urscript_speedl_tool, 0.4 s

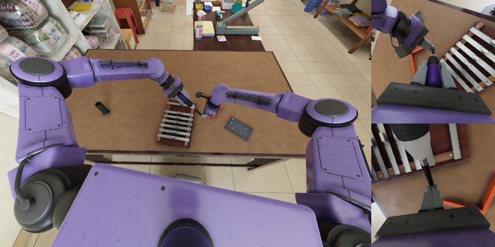R 109 634 402, -24 97 6, 24 0 97, 2. L -1 524 429, 62 77 -14, -75 54 -38, 31. Base. Camera 695, 0 88 48, 100 0 0

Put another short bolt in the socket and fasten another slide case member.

speedl(in_tool([0.008, -0.001, 0.008, 0.00, 0.00, 0.00]), a=5) # right
rq_move(255) # right
speedl(in_tool([0.000, 0.000, 0.000, 0.00, 0.00, 0.00]), a=5) # left
rq_move(198) # left
set_base([0.000, 0.000, 0.000])
